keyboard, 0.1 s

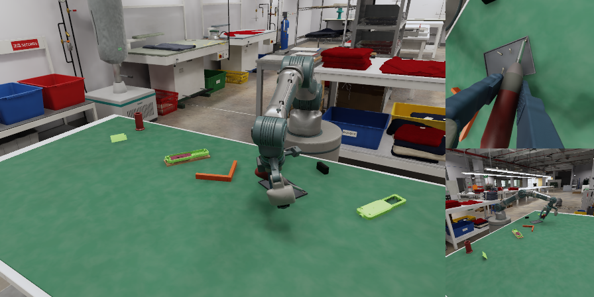R 151 525 834, 15 90 41, 2 41 -91, 32. Base. Camera 588, -1 43 90, 100 2 0

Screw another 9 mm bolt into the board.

> a3 f3 w2 i1 e2 l1 x12
